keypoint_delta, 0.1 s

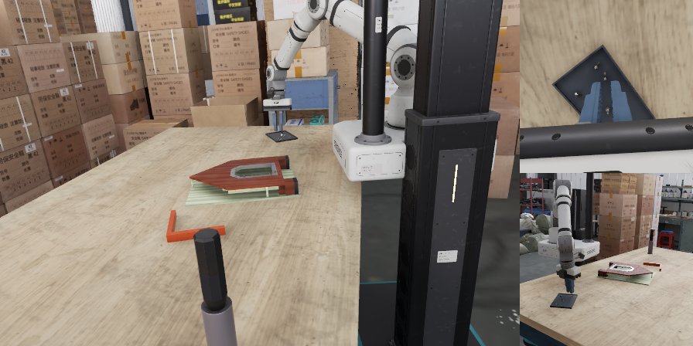R 47 379 1560, -4 99 -14, -97 0 25, 11. Base. Camera 427, -3 34 94, 100 8 0

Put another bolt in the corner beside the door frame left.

R501517500500501501499501501 B500500500
